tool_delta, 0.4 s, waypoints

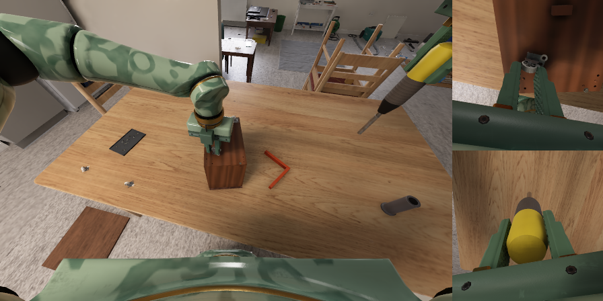R 388 147 301, -9 100 -1, -13 0 99, 37. L -40 377 280, 0 100 -1, 98 0 -20, 17. Base. Head 0 54. Camera 587, 0 81 59, 100 0 0

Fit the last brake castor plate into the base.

R501500498500500500463 L495545473500500484497 E500499
